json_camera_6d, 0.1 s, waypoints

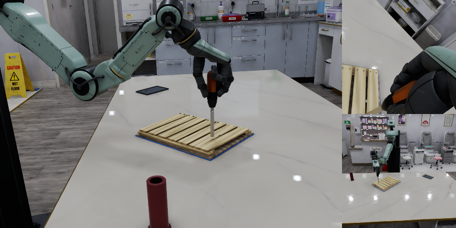R 123 -70 1022, 6 95 30, 96 -14 25, 20, tips 19 36 148, 30 73 149, 8 76 150, -14 52 67. Base. Camera 445, -5 -95 -32
{"arm": {"position": [0.123, -0.070, 1.022], "rotation": [-0.279, -0.275, 0.920, 0.958, -0.137, 0.250], "gripper": 0.020, "thumb": [0.019, 0.036, 0.148], "index": [0.030, 0.073, 0.149], "middle": [0.008, 0.076, 0.150], "ring": [-0.014, 0.052, 0.067]}, "base": [0.000, 0.000, 0.000]}

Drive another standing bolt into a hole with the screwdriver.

{"arm": {"position": [0.122, -0.067, 1.024], "rotation": [-0.279, -0.265, 0.923, 0.958, -0.138, 0.250], "gripper": 0.005, "thumb": [0.023, 0.074, 0.132], "index": [0.027, 0.054, 0.142], "middle": [0.007, 0.055, 0.140], "ring": [-0.014, 0.052, 0.067]}, "base": [0.000, 0.000, 0.000]}
